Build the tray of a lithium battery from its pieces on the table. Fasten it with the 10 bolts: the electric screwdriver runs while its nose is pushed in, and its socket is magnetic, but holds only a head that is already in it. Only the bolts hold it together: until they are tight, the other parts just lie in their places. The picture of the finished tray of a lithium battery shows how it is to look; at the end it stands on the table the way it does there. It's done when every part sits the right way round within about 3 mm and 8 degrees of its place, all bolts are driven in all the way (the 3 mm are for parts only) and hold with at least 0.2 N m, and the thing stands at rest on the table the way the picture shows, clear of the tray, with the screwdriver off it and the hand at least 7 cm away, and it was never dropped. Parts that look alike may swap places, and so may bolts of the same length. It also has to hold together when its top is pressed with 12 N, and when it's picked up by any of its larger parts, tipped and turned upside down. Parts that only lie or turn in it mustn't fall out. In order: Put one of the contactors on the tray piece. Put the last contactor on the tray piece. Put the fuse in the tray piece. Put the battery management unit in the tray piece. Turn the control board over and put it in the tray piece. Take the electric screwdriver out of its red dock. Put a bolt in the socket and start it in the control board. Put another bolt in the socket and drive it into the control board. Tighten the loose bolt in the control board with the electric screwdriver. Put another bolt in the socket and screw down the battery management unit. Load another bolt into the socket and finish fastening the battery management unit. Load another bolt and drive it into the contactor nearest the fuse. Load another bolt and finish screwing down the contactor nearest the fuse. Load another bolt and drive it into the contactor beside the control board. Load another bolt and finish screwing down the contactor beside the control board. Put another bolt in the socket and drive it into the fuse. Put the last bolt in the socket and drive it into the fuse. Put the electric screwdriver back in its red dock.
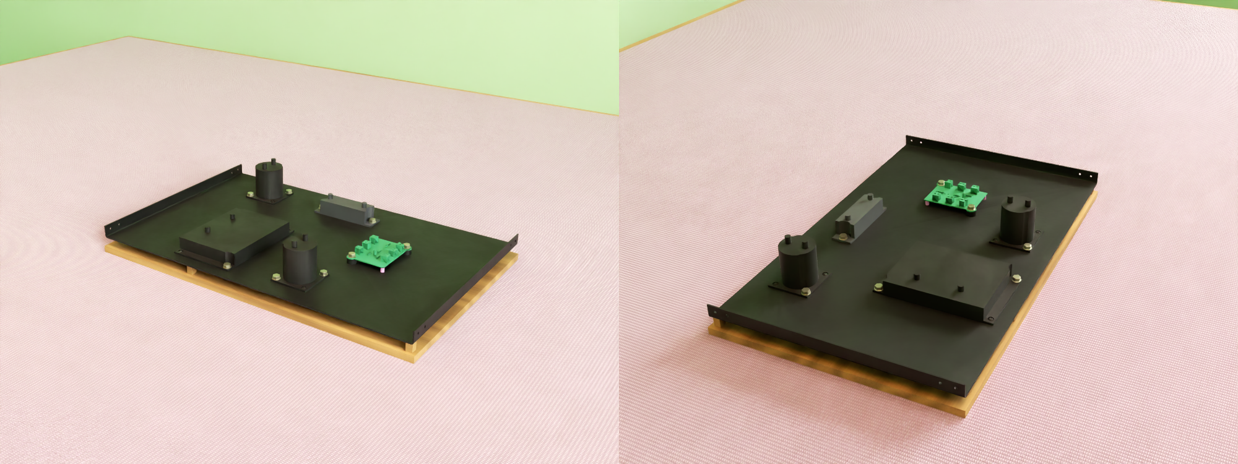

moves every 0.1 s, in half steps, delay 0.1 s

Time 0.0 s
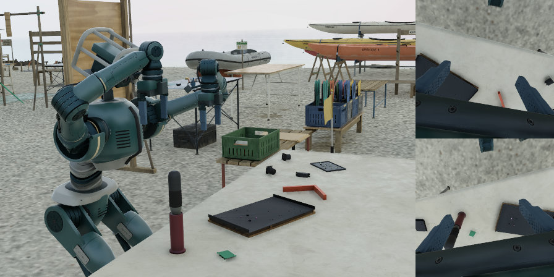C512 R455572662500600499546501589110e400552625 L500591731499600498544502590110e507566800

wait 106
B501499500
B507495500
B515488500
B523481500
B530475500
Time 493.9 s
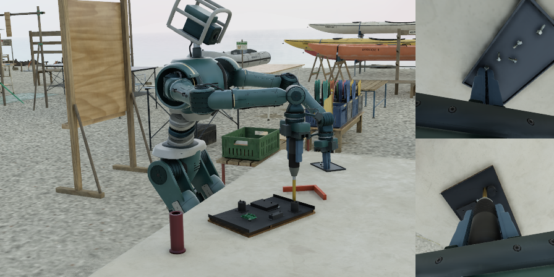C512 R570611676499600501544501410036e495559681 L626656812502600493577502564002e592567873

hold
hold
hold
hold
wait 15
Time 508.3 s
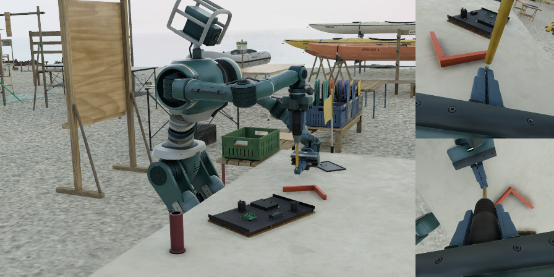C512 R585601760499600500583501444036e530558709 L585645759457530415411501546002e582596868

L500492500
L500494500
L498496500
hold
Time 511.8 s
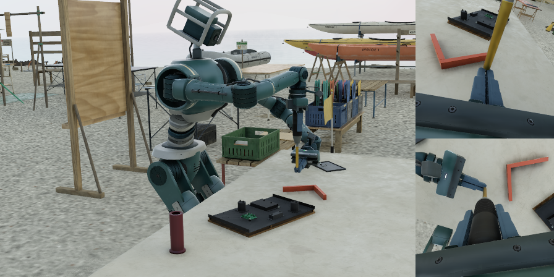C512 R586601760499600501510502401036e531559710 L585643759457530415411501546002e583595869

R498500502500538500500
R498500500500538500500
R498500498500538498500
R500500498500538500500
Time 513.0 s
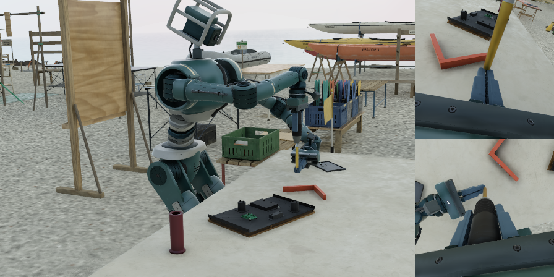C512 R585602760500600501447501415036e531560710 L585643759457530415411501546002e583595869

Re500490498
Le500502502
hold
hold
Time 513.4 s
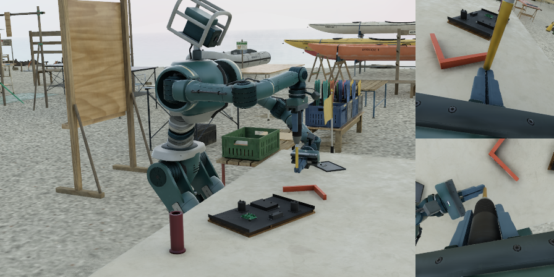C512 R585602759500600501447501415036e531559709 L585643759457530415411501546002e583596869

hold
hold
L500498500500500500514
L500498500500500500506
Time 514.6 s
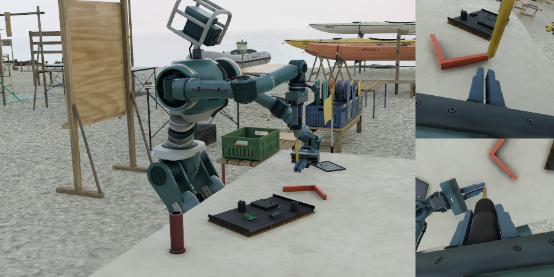C512 R586595760501600501447502415036e531554710 L585643759457530415411501546006e583595869

hold
hold
hold
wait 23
L500500500500500500506
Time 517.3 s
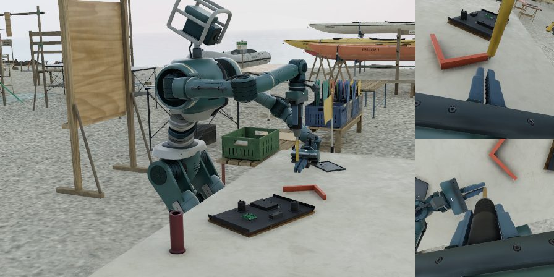C512 R586595760501600501447502415036e531554709 L585643759457530415411501546006e582595869

R498492498500502500500 L502502496502498502500
R499486494500504500500 L507504491506496505500
R497474488500508500500e495480493 L518508482513494509500
R496462479500514500500e489462489 L531512471521492514500
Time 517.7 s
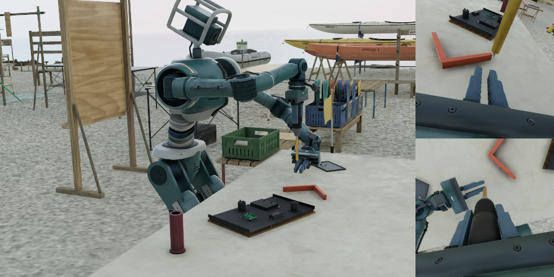C512 R585593759501600501445501416036e531553709 L586643758458532415410498544012e583595868

R494454465500520500500 L543518460530486521500
R491452449500526502500e473462473 L551524455539480528500
R489454432500528500500e463454466 L556524462547474533500
R487460418500528500500 L557522478554468536500
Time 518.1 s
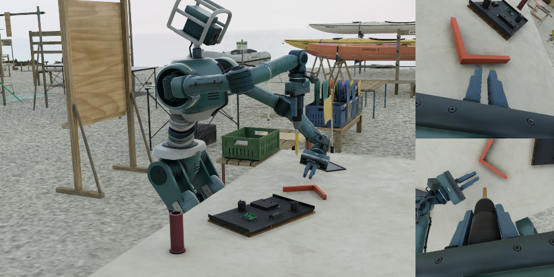C512 R584583748501600501431501428036e525543703 L597648749461546421409469527012e586589851

R484472406500528500500 L554518506558460539500
R483484398500526500500 L549510531558456539500
R481494393500524500500 L542506561560450539500
R481498393500524500500 L536502580560444537500
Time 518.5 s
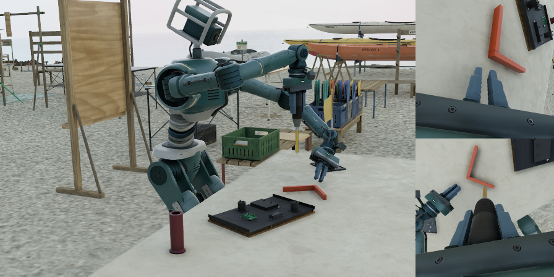C512 R580580730501600502420502440036e517542696 L606651753466565432418444487012e589582846

R480500391500526502500 L534498594561440533500
R482498391500526502500 L531496600559436531500
R482496391500524500500 L531496602555432528500e511426531
R482496391498524500500 L529496602554430524500e506444535
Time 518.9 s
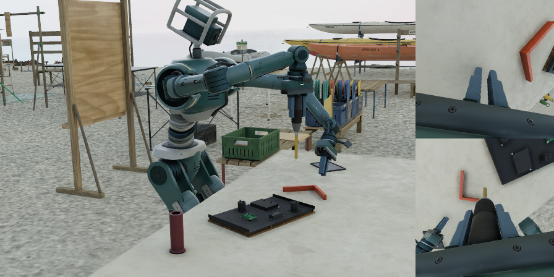C512 R576580708500600502410501456036e507543689 L613651773476584451450446433012e594565853

R481498393498524500500e466498482 L529496602550428520500e502458540
R481502395500524500500 L527496602549428515500e499470546
R483506402500524498500 L527490604545428509500e497474550
R482522409500526500500 L523492607544428505500e494486554
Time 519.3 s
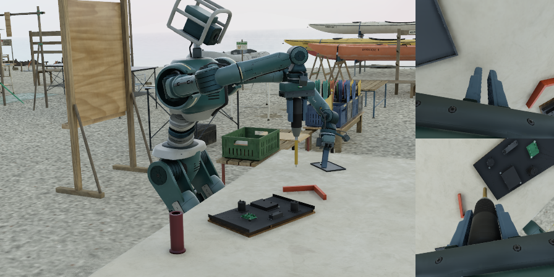C512 R572580685501600502404502472036e500543684 L619650794485595472499472404012e594556861

R489534420498526500500e487512493 L521490601538430502500e492492555
R489550434498526500500 L518496592532438499500e490506551
R491564449498524500500e491520493 L514500576524450499500e491510541
R492580461500522502500 L510508559520462498500e493516531
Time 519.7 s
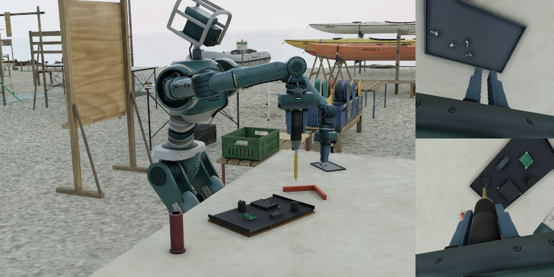C512 R569589669502600501400502491036e497547683 L623648815493599492544496410012e593554873

R497572474500516500500 L508508539514474498500
R496572483500512500500 L503514526508484499500
R499554490500508500500 L502510514504492498500
R498540496 L501510506
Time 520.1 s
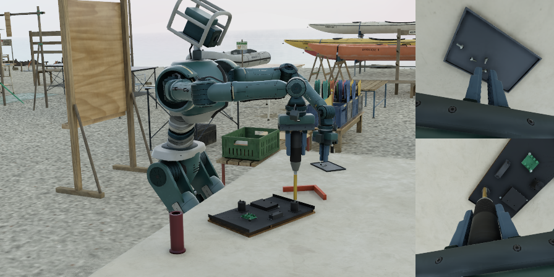C512 R569605664501600501400501502036e496553682 L625650823495600499559503419012e592556877

R500524500500502500500 L500506500500500500500
R498514500
R498506500 L500500500
hold
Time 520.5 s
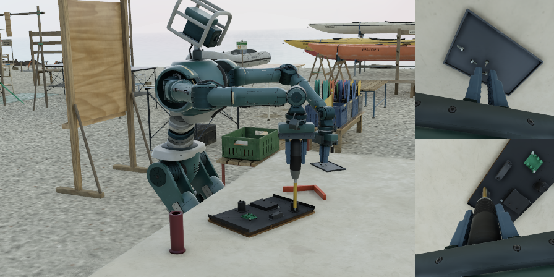C512 R568610664501600501400501503036e496556682 L625651823495600500559503420012e592556877

hold
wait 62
L502500500500502500500
L504502502500508500500
L508506505500514500500
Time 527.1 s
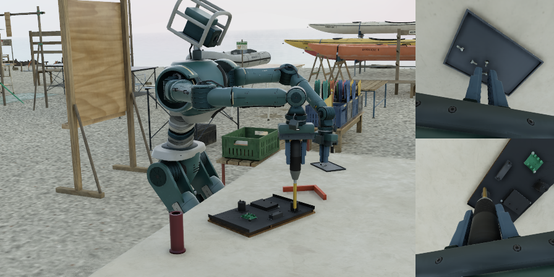C512 R568611664501600501400501503036e496556682 L625651823495600500559503419012e592557877

L507506507500516500500
L510504505500514500500
L510504505500514500500
L508506505500516500500
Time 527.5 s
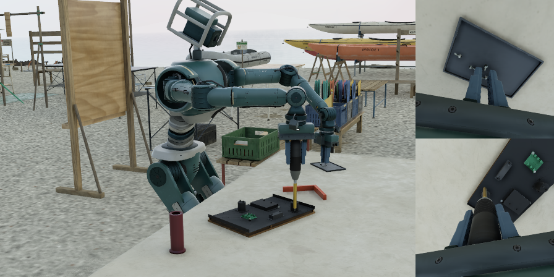C512 R568611664501600501400501503036e496556682 L627652824495600500551503414012e592558876

L508508505500512500500
L504508502
L502508500
L500508500
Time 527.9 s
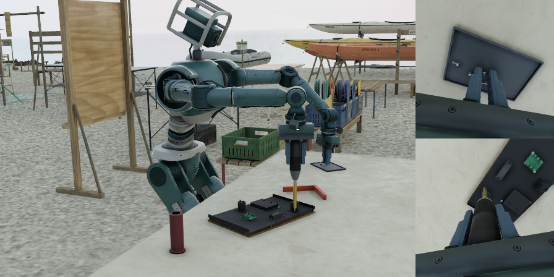C512 R568611664501600501400501503036e496556682 L628654825495600501543503410012e592559876

L500508500
L500510500
L498508500
L494504499500496500500
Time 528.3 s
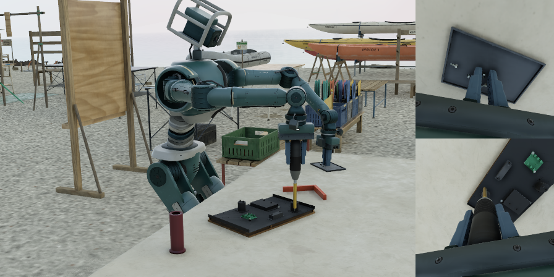C512 R568611664501600501400501503036e496556682 L628656825495600501544503410012e592560875

L492500497500492500500
L492498497500490500500
L494498495500490500500
L492500495500490500500
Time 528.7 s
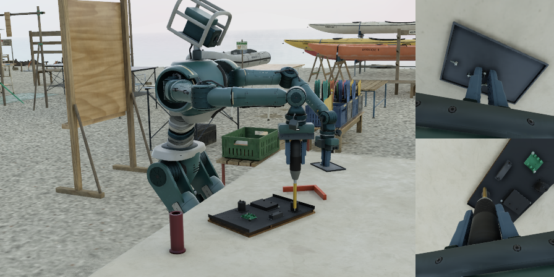C512 R568611664501600501400501503036e496556682 L627656824495600501548503412012e592560875

L492500495500490500500
L492500495500490500500
L494500497498492500500
L496502498
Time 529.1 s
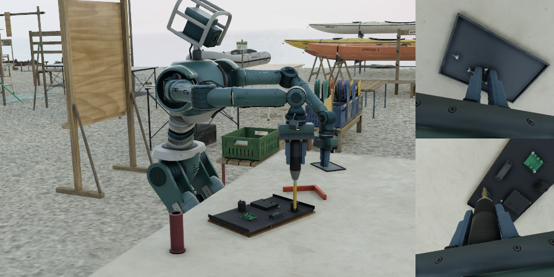C512 R568611664501600501400501503036e496556682 L626656823495600500554503416012e592560875

hold
hold
L500500500500500500489
hold
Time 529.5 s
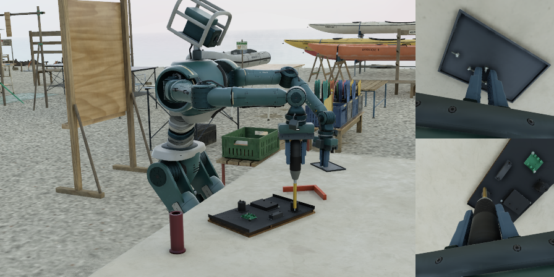C512 R568611664501600501400501503036e496556682 L625656823495600500555502417012e592560876

hold
hold
hold
hold
hold
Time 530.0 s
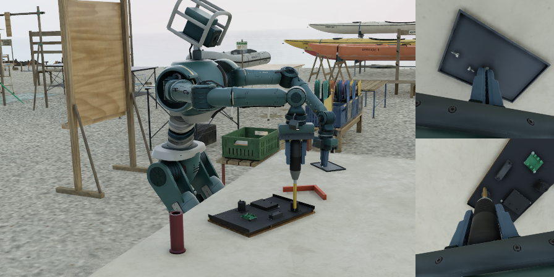C512 R568611664501600501400501503036e496556682 L625656823495600500555502417002e592560876

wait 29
R502500504
R501504506
R501504506
R500504502
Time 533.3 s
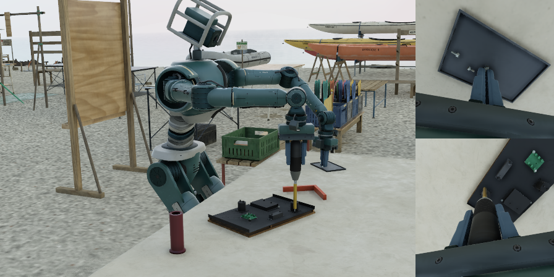C512 R569611664501600501400501503036e496556682 L625656823495600500555502417002e592560876

R500502502
R500502502
R500502502
R500502500
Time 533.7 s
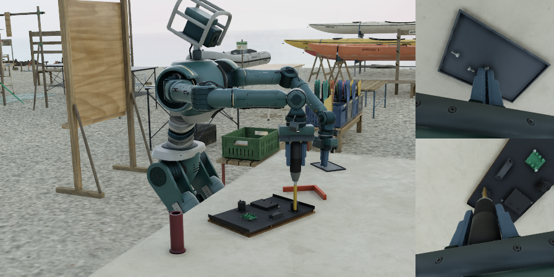C512 R569612665501600501400501503036e496557682 L625656823495600500555502417002e592560876

R500502500
R500502500
R500502500
hold
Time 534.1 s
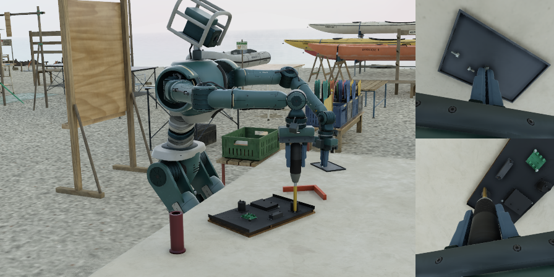C512 R569613665501600501400501503036e496557682 L625656823495600500555502417002e592560876

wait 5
R500498500
R500502500
R500508500
R500512500
L500502500
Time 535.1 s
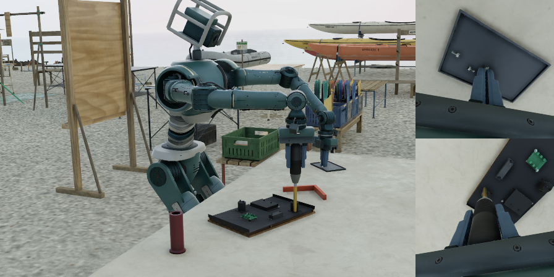C512 R569614665501600501400501503036e496558682 L625656823495600499555502417002e592560876

hold
R500508500
R500510500
hold
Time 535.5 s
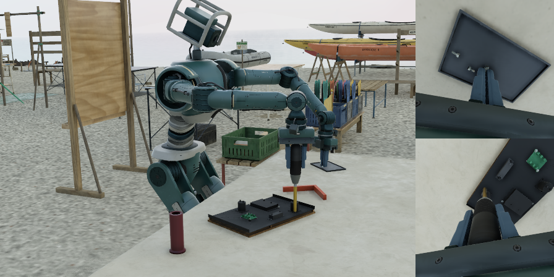C512 R569614665501600501400501503036e496558682 L625656823495600499555502417002e592560876

hold
R500510500
hold
hold
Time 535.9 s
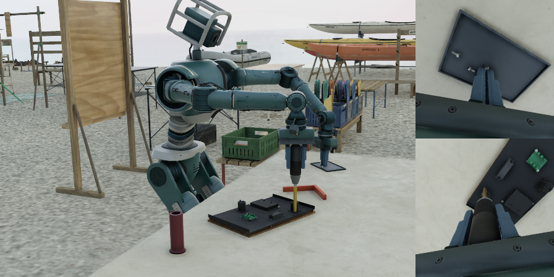C512 R569615665501600501400501503036e496558682 L625656823495600499555502417002e592560876

R500510500
hold
hold
R500510500
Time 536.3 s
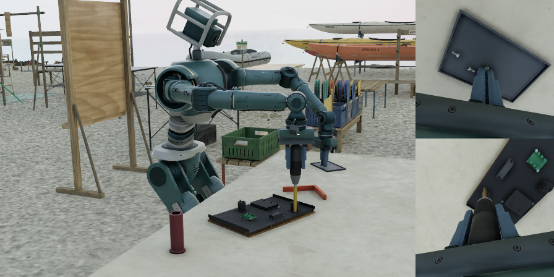C512 R569615665501600501400501503036e496558682 L625656823495600499555502417002e592560876

hold
R500510500
hold
R500512500
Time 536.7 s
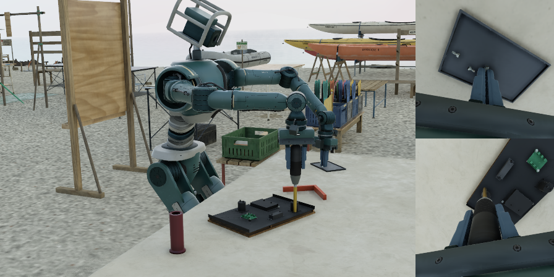C512 R569615665501600501400501503036e496558682 L625656823495600499555502417002e592560876

hold
R500510500
hold
hold
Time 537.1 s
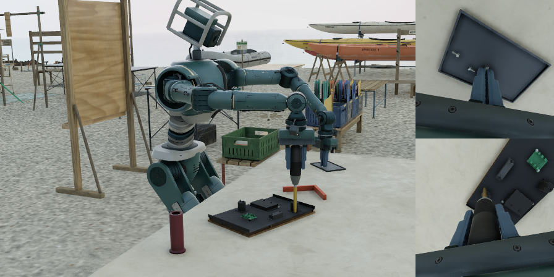C512 R569615665501600501400501503036e496558682 L625656823495600499555502417002e592560876

R500510500
hold
hold
hold
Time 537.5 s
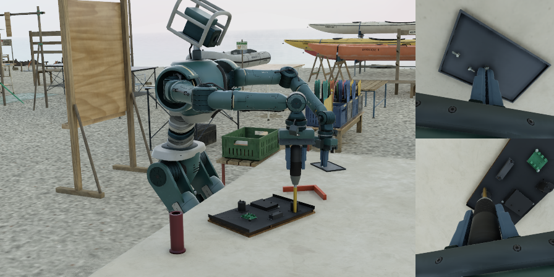C512 R569615665501600501400501503036e496558682 L625656823495600499555502417002e592560876

R500512500
hold
R500510500
hold
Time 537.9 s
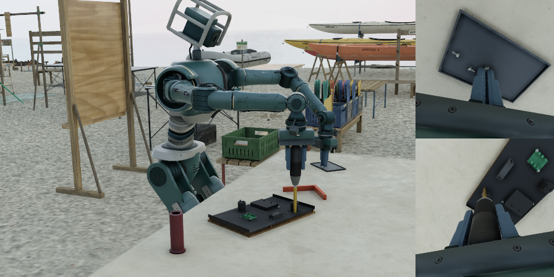C512 R569615665501600501400501503036e496558682 L625656823495600499555502417002e592560876

hold
R500510500
hold
hold
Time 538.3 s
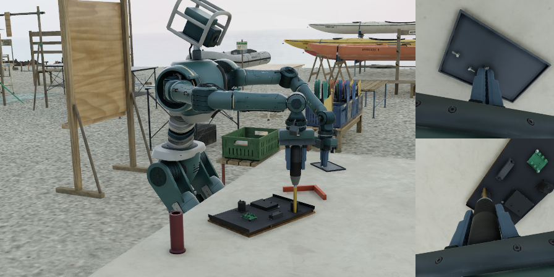C512 R569615665501600501400501503036e496558682 L625656823495600499555502417002e592560876

hold
hold
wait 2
Re498550502
Le500496498
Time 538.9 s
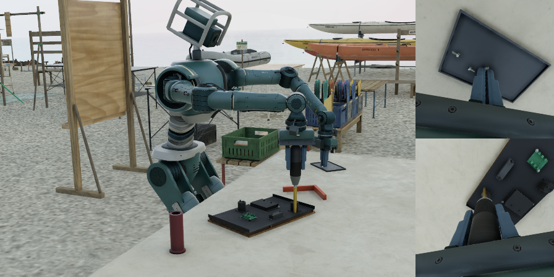C512 R569615665501600501400501503036e496558682 L625656823495600499555502417002e592560876

Re496526502
hold
R500514500
hold
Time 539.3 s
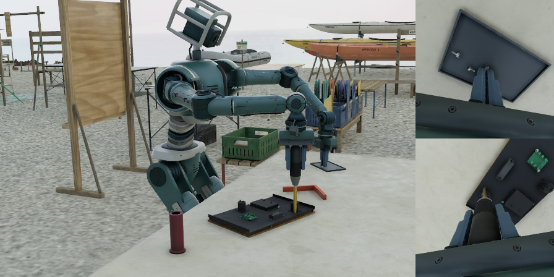C512 R569616665501600501400501503036e496564682 L625656823495600499555502417002e592559875

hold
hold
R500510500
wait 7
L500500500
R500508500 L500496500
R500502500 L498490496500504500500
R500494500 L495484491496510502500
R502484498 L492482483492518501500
